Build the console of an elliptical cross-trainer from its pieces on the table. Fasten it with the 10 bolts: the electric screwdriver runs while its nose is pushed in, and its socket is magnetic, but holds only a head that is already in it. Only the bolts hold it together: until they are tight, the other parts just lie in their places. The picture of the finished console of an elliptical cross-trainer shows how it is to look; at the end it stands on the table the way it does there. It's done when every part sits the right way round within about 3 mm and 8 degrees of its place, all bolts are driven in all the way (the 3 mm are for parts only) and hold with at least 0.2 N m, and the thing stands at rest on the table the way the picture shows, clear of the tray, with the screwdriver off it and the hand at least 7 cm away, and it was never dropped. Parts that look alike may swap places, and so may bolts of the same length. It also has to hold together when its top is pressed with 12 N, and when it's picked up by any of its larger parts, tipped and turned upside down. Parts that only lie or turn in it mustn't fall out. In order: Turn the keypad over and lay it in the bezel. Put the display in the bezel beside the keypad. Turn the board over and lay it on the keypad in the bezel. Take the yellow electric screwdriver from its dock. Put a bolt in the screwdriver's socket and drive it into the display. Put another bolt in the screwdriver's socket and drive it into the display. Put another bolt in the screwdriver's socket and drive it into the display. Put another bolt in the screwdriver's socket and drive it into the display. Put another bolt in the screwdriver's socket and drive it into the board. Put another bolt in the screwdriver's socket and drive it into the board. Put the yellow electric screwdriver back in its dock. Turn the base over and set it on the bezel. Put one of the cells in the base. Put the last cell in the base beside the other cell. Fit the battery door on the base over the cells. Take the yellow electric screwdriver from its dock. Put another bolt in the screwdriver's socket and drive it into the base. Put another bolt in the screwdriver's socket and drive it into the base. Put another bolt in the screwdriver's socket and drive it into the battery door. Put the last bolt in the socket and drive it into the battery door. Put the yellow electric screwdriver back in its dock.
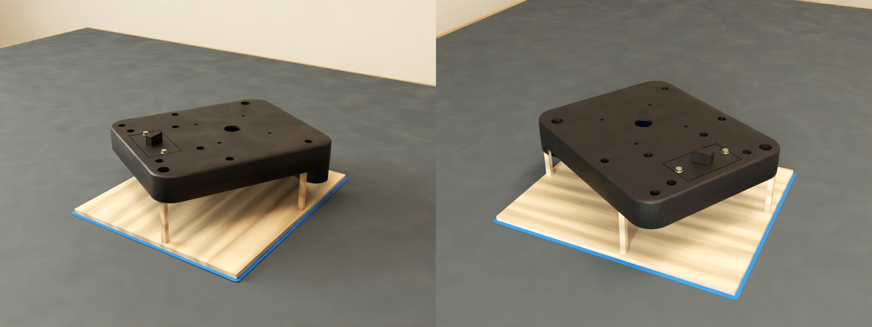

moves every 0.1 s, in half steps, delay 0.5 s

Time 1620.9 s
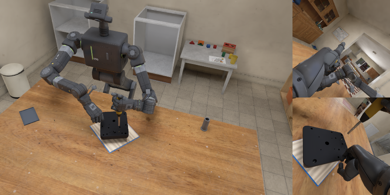C540 R432752491500600500584500445000t518538606i519556608m506543574r490540566l479539559e348714552 L461693484417488555552518583000t566405579i521466565m506470559r489473554l471457571e519746545

R393516527500508500500
R393514527500508500500
R392518529502508499500
R394520529500510500500
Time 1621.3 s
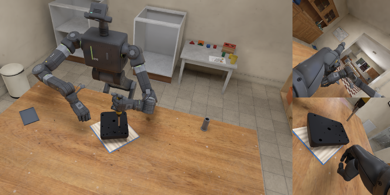C540 R411756496500600500580500440000t518538606i519556608m506543574r490540566l479539559e332716563 L461693484417488555552518583000t566405579i521466565m506470559r489473554l471457571e519746545

R394522529500510500500
R393520527501508502500
R397520526501508502500e463484561
R407518525500508500500
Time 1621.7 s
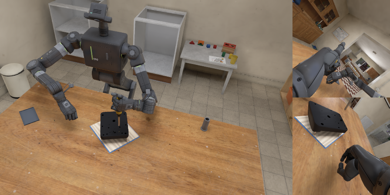C540 R391760501500600499577500436000t518538606i519556608m506543574r490540566l479539559e320716576 L461693484417488555552518583000t566405579i521466565m506470559r489473554l471457571e519746545

R426526519
R452532514500504500500
R475534507
R490528503 L501496502
